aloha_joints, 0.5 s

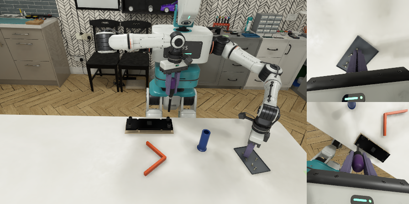R joints 108 28 -86 120 -70 93 68, 321 -68 229, 0 0 -100, 42 -91 0, 31. L joints 74 43 -84 75 80 -82 87, 543 297 15, 0 1 -100, -82 57 0, 3. Torso joints 316. Base. Camera 1098 -203 718, -81 5 -58, 3 100 4
[1.297, 0.753, -1.471, 1.312, 1.400, -1.434, 1.522, 0.02, 1.877, 0.486, -1.501, 2.096, -1.226, 1.617, 1.192, 0.24, 0.316, 0.000, 0.000, 0.000]

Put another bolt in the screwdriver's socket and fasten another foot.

[1.384, 0.851, -1.453, 1.471, 1.524, -1.451, 1.637, 0.00, 1.860, 0.454, -1.465, 2.051, -1.233, 1.651, 0.887, 0.16, 0.314, 0.000, 0.000, 0.000]
